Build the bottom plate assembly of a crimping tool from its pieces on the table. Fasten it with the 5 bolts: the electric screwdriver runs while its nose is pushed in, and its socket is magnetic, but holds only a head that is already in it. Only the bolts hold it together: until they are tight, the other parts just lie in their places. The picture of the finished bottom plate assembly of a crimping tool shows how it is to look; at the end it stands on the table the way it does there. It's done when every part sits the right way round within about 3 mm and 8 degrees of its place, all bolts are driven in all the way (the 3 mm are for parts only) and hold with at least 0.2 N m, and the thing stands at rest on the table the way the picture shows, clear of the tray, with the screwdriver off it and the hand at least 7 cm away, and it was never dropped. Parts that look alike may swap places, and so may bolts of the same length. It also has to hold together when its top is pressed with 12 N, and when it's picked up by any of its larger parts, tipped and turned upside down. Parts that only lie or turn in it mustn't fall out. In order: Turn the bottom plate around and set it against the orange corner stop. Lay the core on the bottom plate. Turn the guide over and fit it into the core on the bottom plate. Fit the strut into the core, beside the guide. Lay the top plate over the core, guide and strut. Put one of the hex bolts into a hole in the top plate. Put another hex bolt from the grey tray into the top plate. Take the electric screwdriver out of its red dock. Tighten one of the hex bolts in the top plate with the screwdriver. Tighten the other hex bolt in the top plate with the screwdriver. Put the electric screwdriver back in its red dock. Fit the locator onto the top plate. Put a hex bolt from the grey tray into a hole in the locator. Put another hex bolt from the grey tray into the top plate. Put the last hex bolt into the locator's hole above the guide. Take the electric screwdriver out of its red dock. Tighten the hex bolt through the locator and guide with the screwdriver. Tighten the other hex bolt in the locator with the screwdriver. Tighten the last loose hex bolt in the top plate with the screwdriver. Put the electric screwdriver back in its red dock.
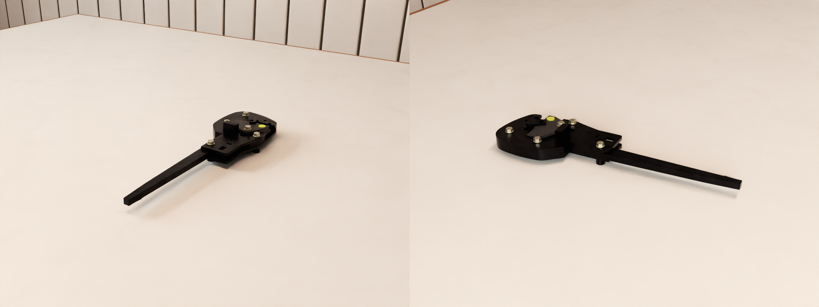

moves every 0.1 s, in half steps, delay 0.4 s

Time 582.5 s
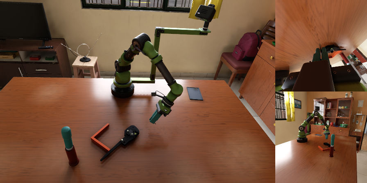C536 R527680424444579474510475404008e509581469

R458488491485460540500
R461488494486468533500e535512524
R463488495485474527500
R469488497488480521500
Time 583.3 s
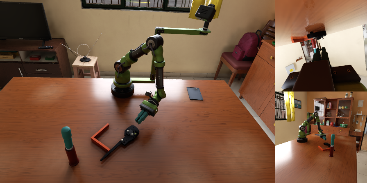C536 R507676420441527424578496437008e527585480

R496498502499498502500
R500498500
R500500500
hold
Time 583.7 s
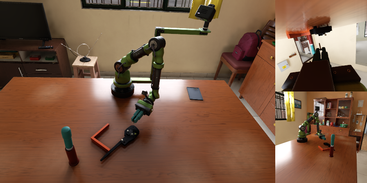C536 R502674420445518418583500444008e531587482

hold
hold
hold
R500508500
R500522500e508520481
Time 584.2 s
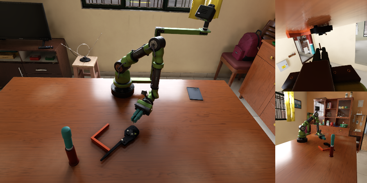C536 R502673420445517418583500444008e531587482

R500528500e506524471
R500526500
R500518500e501514483
hold
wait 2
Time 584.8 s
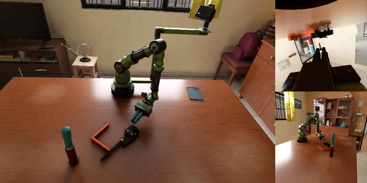C536 R502677420445517418583500444008e532590479

hold
hold
hold
hold
hold
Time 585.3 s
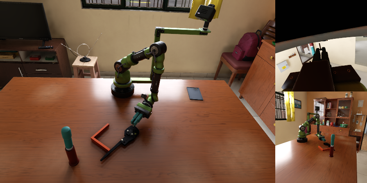C536 R502679420445517418583500444008e532592476

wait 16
R498506499
R498510499
hold
hold
hold
hold
hold
hold
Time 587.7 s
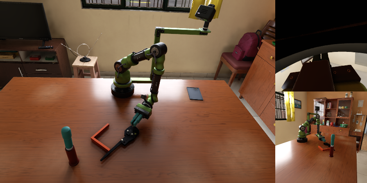C536 R502681420445517418583500444008e533593476

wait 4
R500502500
R500506500
R500508500
R500508500
R500508500
R500510500
R500510500
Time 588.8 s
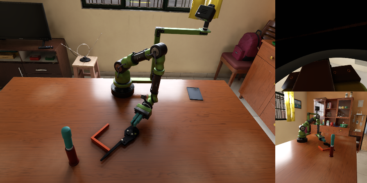C536 R502682420445517418583500444008e533594475

R501508498
R501506498
hold
hold
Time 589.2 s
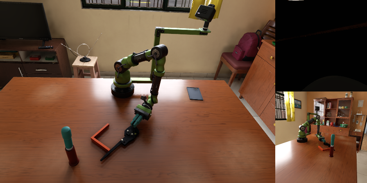C536 R502683420445517418583500444008e534596475

hold
hold
hold
hold
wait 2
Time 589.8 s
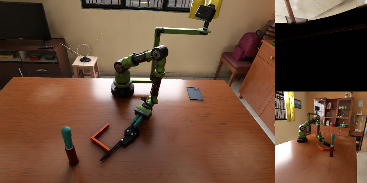C536 R502684420445517418583500444008e535597474

hold
R500500500499500502514
R500500500499500502508
hold
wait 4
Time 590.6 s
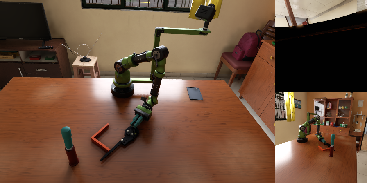C536 R502684420445517418583501444022e535597474

hold
hold
hold
hold
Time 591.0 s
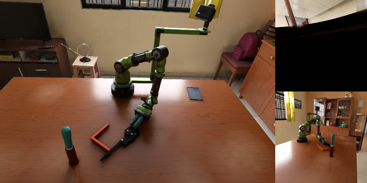C536 R502684420445517418583501444016e535597474

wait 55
R500498500
R500486500
R502468501
R502446510501504498500
R505434522503510497500
R513448553507524495500e454444527
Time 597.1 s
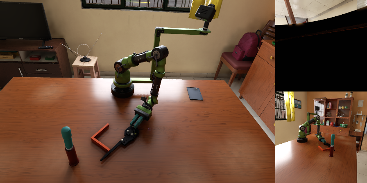C536 R502684420445517418583501444016e535597474

R521472580509538492500
R531492591510550488500
R545506590513556485500
R559512576513560485500
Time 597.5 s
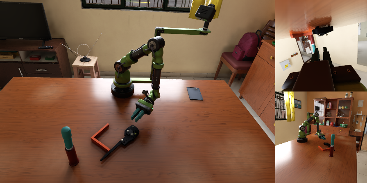C536 R503672423441519422580500440016e529587480

R568512559510560482500
R573510550508560481500e516528474
R575510547507560480500
R578510547504560480500
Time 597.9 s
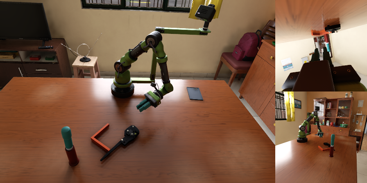C536 R511671442420532450553500415016e526582484

R580510551501560480505
R582510555498560480500
R585510558497560479504
R585508561494562479500
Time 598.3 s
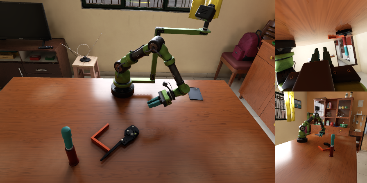C536 R529673454412547494506500400016e531589479

R585508566493562481500
R587506570488560483503
R589506572487560484507
R590504573487560484500
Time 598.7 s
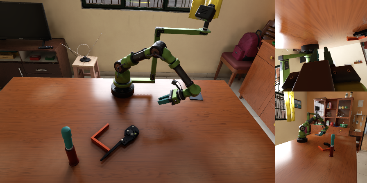C536 R547675467426560529463500407021e532593475

R589506574486560486507
R588506573483560489500e492480519
R586506569482558490503e490480515
R588506566482556490500e496486515
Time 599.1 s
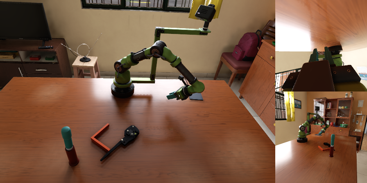C536 R563675480448570549431500427027e533593476

R590508567482552493500e501494511
R590508564485548496500e509506508
R589506562487544497500e518514507
R589506559486538498500e526522506
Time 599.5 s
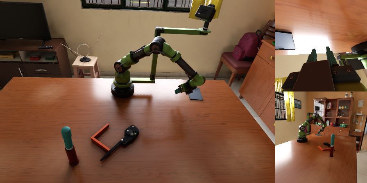C536 R582676495477580555408500461034e532589481

R588506557487534500504e532530508
R580508554490530499500e537534512
R574510549493528499500e536536517
R559520536494522501500e534538513
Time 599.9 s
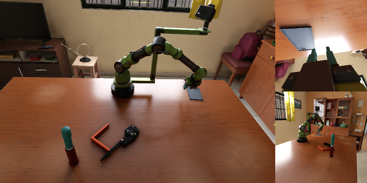C536 R603677510498587549400499496034e535591483

R542528525496514499500e528536507
R523530514497508500500
R509524505e509518492
hold
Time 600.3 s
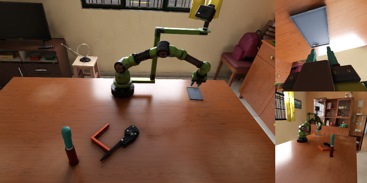C536 R618679521506590543401499515038e543598487

R501504498501500498503
R500500500
hold
R500500500500500500494
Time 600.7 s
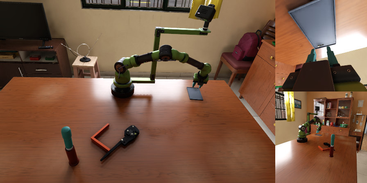C536 R621684522507591542402499518038e546602487

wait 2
R498502499500500500504
hold
R500500500
hold
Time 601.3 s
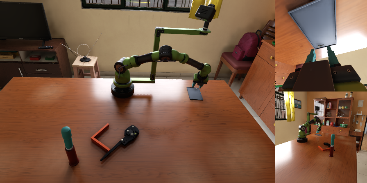C536 R621684522508590542402500518041e545603486

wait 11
R502502504500500500503
R503508513e506510499
R505516519497500500496e508520496
R506524524
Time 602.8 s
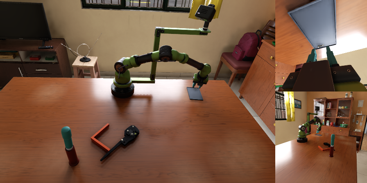C536 R621684522508590542402500518035e545603486

R505526522e513526497
R503522513
R502514504
hold
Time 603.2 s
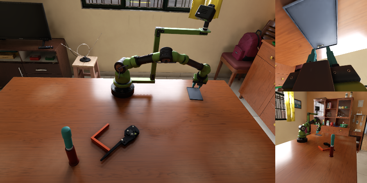C536 R622687525508591541402500518038e546605486

R500502500
hold
hold
hold
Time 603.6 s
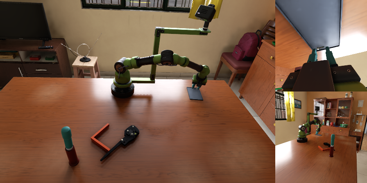C536 R622691528508591541402500518031e548609485

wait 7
R500502500e501510490
R500504500
R500506500
R500506503e501510493
hold
R500500500
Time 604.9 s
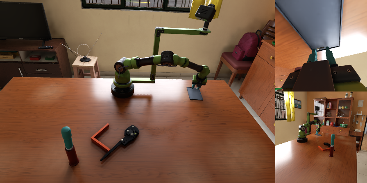C536 R622691528508591541402500518031e548610484

hold
hold
hold
hold
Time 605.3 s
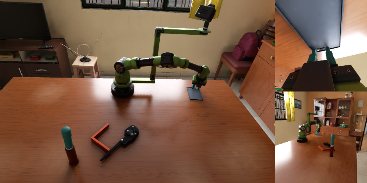C536 R622692528508591541402500518031e548611483

hold
hold
hold
hold
hold
R499498502
R499498502500500500469
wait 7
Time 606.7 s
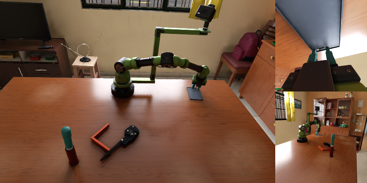C536 R622691528508591541402500518031e548611483

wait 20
R501490498e498502493
R500474497
R487466487e484486479
R469466472
R449476452
R435486441502498501500
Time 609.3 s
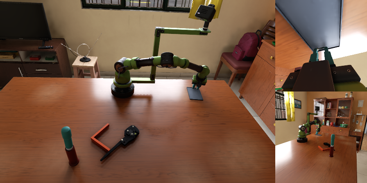C536 R622691528508591541402500518023e548611482

R427498431
R423502430
R423502430
R424502429499498502500
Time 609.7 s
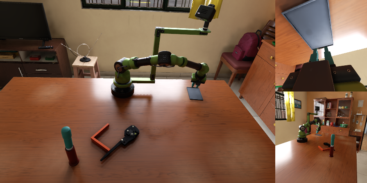C536 R614684520508591541402501518023e539603473

R425502427
R425500427
R422500427
R422500427502498501500
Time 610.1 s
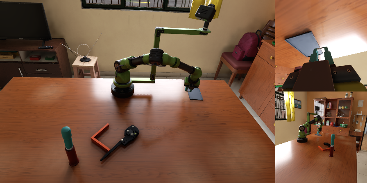C536 R598684505508591542402500518023e524596463

R422500427
R424502429
R424504429499498502500e432494485
R424502429
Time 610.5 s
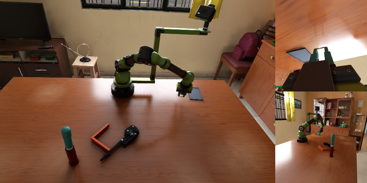C536 R584684491507591541401500517023e512593458

R424502429
R424502432
R423502430
R424502426500498500500
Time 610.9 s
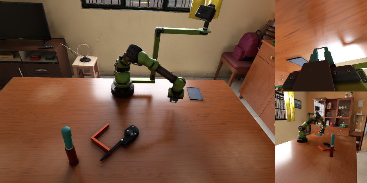C536 R565684474507591542401500516023e494590453

R424502426e446506496
R422502427
R424502426
R424500426
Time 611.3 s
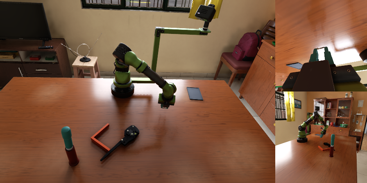C536 R548684459507591542401500516023e481589453

R426502430499498502500
R432506435e470516493
R447516448
R465528463
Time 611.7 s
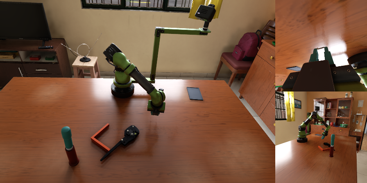C536 R534685445507591542401500515023e473590453

R483532480
R495528493
R498518499
hold
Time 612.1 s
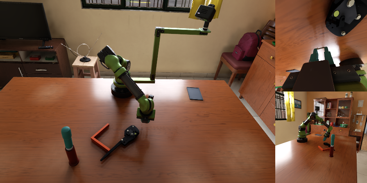C536 R519687430506591542401500514023e466595451

hold
hold
hold
hold
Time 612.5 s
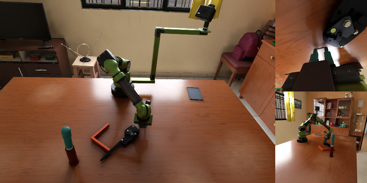C536 R517692429506591542401500514023e466597449

hold
hold
R502502501
hold
R502504501
R502506501
R500500500
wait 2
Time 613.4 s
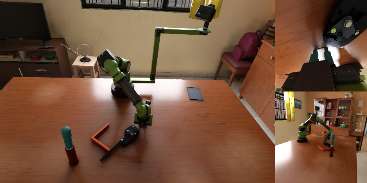C536 R517692429506591541401500514023e466597449

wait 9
R500500500500500500514
R500500500500500500507
hold
hold
hold
hold
hold
hold
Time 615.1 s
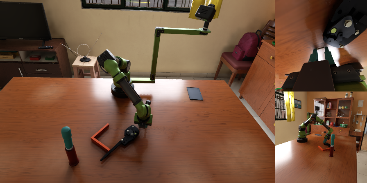C536 R517692429506591542401500514033e467597449

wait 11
R500498500
R502488501501496498500
R503476503503492500500
R503478503508480499500
R503488503513466500500
R505494504517454501500
